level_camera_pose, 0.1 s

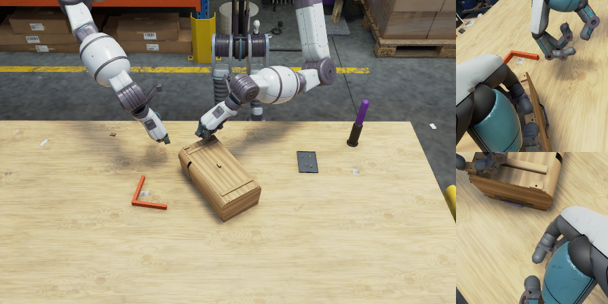R -256 1144 1190, 3 73 68, 40 62 -68, 11, tips 24 36 133, 26 81 135, 9 55 93. L -63 1133 1150, -12 98 18, 77 -3 64, 6, tips 25 -38 133, 27 -75 135, 8 -55 81. Base. Camera 1260, 1 73 68, 100 -1 0
R436786548503573568540562432011t500500500i500500500m500500500 L484783537488598518577497564006t500500500i500500500m500500500 B500500500

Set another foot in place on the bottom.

R432789551501575566555555437011 L484783537488598518577497564000t500497499i501503499
